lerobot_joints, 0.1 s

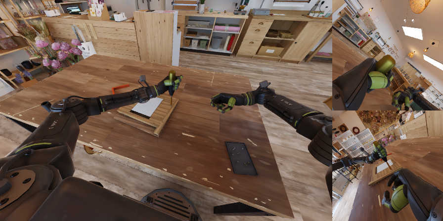R joints 83 27 -103 42 -10 81 150, 534 -93 136, -70 57 -42, 63 78 0, 5, tips 17 32 107, 18 62 108, 6 43 74, -10 40 66, -21 39 59. L joints 67 46 -84 84 44 26 115, 599 80 215, 2 -100 9, -98 -3 -19, 0, tips 36 -65 102, 20 -35 72, 5 -34 72, -9 -29 69, -20 -28 68. Torso joints 326. Base. Head 17 47. Camera 101 24 534, 65 20 -73, 29 -96 0
{"right_j1.pos": 82.9, "right_j2.pos": 26.7, "right_j3.pos": -102.9, "right_j4.pos": 42.2, "right_j5.pos": -10.4, "right_j6.pos": 81.3, "right_j7.pos": 150.4, "right_grip.pos": 5, "right_thumb_x.pos": 17.4, "right_thumb_y.pos": 32.5, "right_thumb_z.pos": 106.7, "right_index_x.pos": 18.2, "right_index_y.pos": 61.9, "right_index_z.pos": 107.8, "right_middle_x.pos": 6.1, "right_middle_y.pos": 43.3, "right_middle_z.pos": 73.9, "right_ring_x.pos": -10.1, "right_ring_y.pos": 40.4, "right_ring_z.pos": 66.2, "right_little_x.pos": -21.4, "right_little_y.pos": 39.4, "right_little_z.pos": 59.5, "left_j1.pos": 66.9, "left_j2.pos": 45.7, "left_j3.pos": -84.0, "left_j4.pos": 83.6, "left_j5.pos": 44.2, "left_j6.pos": 26.4, "left_j7.pos": 114.7, "left_grip.pos": 0, "left_thumb_x.pos": 36.5, "left_thumb_y.pos": -64.9, "left_thumb_z.pos": 102.0, "left_index_x.pos": 19.5, "left_index_y.pos": -34.9, "left_index_z.pos": 72.4, "left_middle_x.pos": 5.5, "left_middle_y.pos": -33.5, "left_middle_z.pos": 72.5, "left_ring_x.pos": -8.6, "left_ring_y.pos": -28.8, "left_ring_z.pos": 69.4, "left_little_x.pos": -20.2, "left_little_y.pos": -27.8, "left_little_z.pos": 67.6, "t1.pos": 325.8, "forward.pos": 0.0, "left.pos": 0.0, "turn_left.pos": 0.0, "pan.pos": 16.8, "tilt.pos": 46.8}

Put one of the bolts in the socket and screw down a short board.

{"right_j1.pos": 82.9, "right_j2.pos": 26.8, "right_j3.pos": -102.9, "right_j4.pos": 42.3, "right_j5.pos": -10.4, "right_j6.pos": 81.3, "right_j7.pos": 150.4, "right_grip.pos": 5, "right_thumb_x.pos": 17.4, "right_thumb_y.pos": 33.2, "right_thumb_z.pos": 105.8, "right_index_x.pos": 18.2, "right_index_y.pos": 61.7, "right_index_z.pos": 107.7, "right_middle_x.pos": 5.8, "right_middle_y.pos": 43.7, "right_middle_z.pos": 73.9, "right_ring_x.pos": -10.2, "right_ring_y.pos": 40.4, "right_ring_z.pos": 65.4, "right_little_x.pos": -20.8, "right_little_y.pos": 39.5, "right_little_z.pos": 58.9, "left_j1.pos": 67.0, "left_j2.pos": 45.6, "left_j3.pos": -84.3, "left_j4.pos": 83.4, "left_j5.pos": 44.0, "left_j6.pos": 26.3, "left_j7.pos": 114.7, "left_grip.pos": 0, "left_thumb_x.pos": 33.6, "left_thumb_y.pos": -74.4, "left_thumb_z.pos": 95.9, "left_index_x.pos": 20.5, "left_index_y.pos": -42.1, "left_index_z.pos": 51.7, "left_middle_x.pos": 5.2, "left_middle_y.pos": -43.7, "left_middle_z.pos": 52.6, "left_ring_x.pos": -9.7, "left_ring_y.pos": -41.8, "left_ring_z.pos": 47.4, "left_little_x.pos": -21.5, "left_little_y.pos": -39.7, "left_little_z.pos": 48.6, "t1.pos": 325.8, "forward.pos": 0.1, "left.pos": -0.1, "turn_left.pos": 0.0, "pan.pos": 16.8, "tilt.pos": 46.8}
